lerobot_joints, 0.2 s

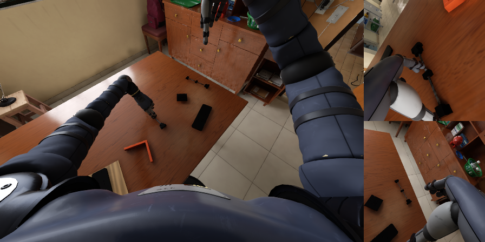R joints 87 15 -52 86 48 -108 51, 608 -60 477, 0 0 -100, 100 -1 0, 96, tips 15 -12 123, 21 106 124, 4 106 125, -13 107 122, -28 104 102. L joints 52 23 -47 38 84 -92 -135, 573 237 33, 17 -13 -98, 69 73 2, 96, tips 15 12 123, 23 -106 124, 6 -106 125, -10 -40 66, -21 -39 60. Torso joints 748. Base. Head 2 59. Camera 118 3 684, 51 2 -86, 4 -100 0
{"right_j1.pos": 87.4, "right_j2.pos": 15.4, "right_j3.pos": -51.7, "right_j4.pos": 86.4, "right_j5.pos": 48.3, "right_j6.pos": -107.9, "right_j7.pos": 51.0, "right_grip.pos": 100, "right_thumb_x.pos": 15.0, "right_thumb_y.pos": -11.9, "right_thumb_z.pos": 123.1, "right_index_x.pos": 21.1, "right_index_y.pos": 105.6, "right_index_z.pos": 124.2, "right_middle_x.pos": 4.0, "right_middle_y.pos": 106.2, "right_middle_z.pos": 125.3, "right_ring_x.pos": -12.5, "right_ring_y.pos": 106.7, "right_ring_z.pos": 121.6, "right_little_x.pos": -28.1, "right_little_y.pos": 104.4, "right_little_z.pos": 102.2, "left_j1.pos": 52.4, "left_j2.pos": 23.3, "left_j3.pos": -47.1, "left_j4.pos": 37.7, "left_j5.pos": 84.2, "left_j6.pos": -92.4, "left_j7.pos": -134.8, "left_grip.pos": 100, "left_thumb_x.pos": 15.1, "left_thumb_y.pos": 12.3, "left_thumb_z.pos": 123.0, "left_index_x.pos": 23.2, "left_index_y.pos": -105.6, "left_index_z.pos": 124.3, "left_middle_x.pos": 6.2, "left_middle_y.pos": -106.2, "left_middle_z.pos": 125.3, "left_ring_x.pos": -10.0, "left_ring_y.pos": -39.9, "left_ring_z.pos": 65.9, "left_little_x.pos": -21.2, "left_little_y.pos": -38.8, "left_little_z.pos": 60.0, "t1.pos": 748.5, "forward.pos": 0.0, "left.pos": 0.0, "turn_left.pos": 0.0, "pan.pos": 2.1, "tilt.pos": 59.3}

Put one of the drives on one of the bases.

{"right_j1.pos": 87.4, "right_j2.pos": 15.4, "right_j3.pos": -51.7, "right_j4.pos": 86.4, "right_j5.pos": 48.3, "right_j6.pos": -107.9, "right_j7.pos": 51.0, "right_grip.pos": 100, "right_thumb_x.pos": 14.9, "right_thumb_y.pos": -11.9, "right_thumb_z.pos": 123.1, "right_index_x.pos": 21.1, "right_index_y.pos": 105.6, "right_index_z.pos": 124.3, "right_middle_x.pos": 3.9, "right_middle_y.pos": 106.2, "right_middle_z.pos": 125.3, "right_ring_x.pos": -12.6, "right_ring_y.pos": 106.7, "right_ring_z.pos": 121.6, "right_little_x.pos": -28.2, "right_little_y.pos": 104.3, "right_little_z.pos": 102.2, "left_j1.pos": 52.8, "left_j2.pos": 21.8, "left_j3.pos": -47.4, "left_j4.pos": 33.9, "left_j5.pos": 83.6, "left_j6.pos": -91.7, "left_j7.pos": -137.6, "left_grip.pos": 100, "left_thumb_x.pos": 15.0, "left_thumb_y.pos": 12.0, "left_thumb_z.pos": 123.1, "left_index_x.pos": 22.6, "left_index_y.pos": -105.7, "left_index_z.pos": 124.2, "left_middle_x.pos": 6.2, "left_middle_y.pos": -106.2, "left_middle_z.pos": 125.3, "left_ring_x.pos": -10.1, "left_ring_y.pos": -40.0, "left_ring_z.pos": 65.8, "left_little_x.pos": -20.9, "left_little_y.pos": -38.7, "left_little_z.pos": 60.7, "t1.pos": 748.5, "forward.pos": 0.2, "left.pos": 0.0, "turn_left.pos": 0.0, "pan.pos": 2.1, "tilt.pos": 59.3}
